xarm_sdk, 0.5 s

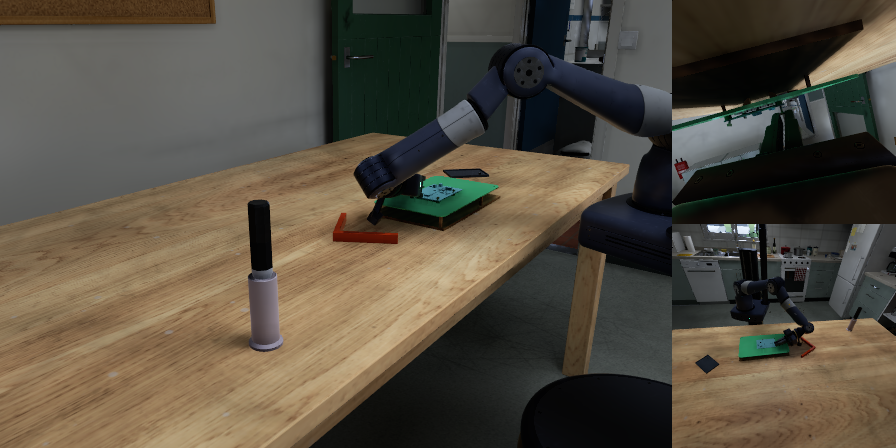R 475 353 60, 45 -83 -33, 88 48 0, 6. Base. Camera -494 1226 417, 78 -53 -33, -57 -82 -1
arm.set_servo_cartesian([475.2, 352.5, 60.3, 179.7, 71.0, 118.2])
arm.set_gripper_position(48)
base.move(0.0, 0.0, 0.0)

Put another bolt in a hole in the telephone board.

arm.set_servo_cartesian([474.9, 352.8, 56.9, 179.6, 71.0, 118.2])
arm.set_gripper_position(36)
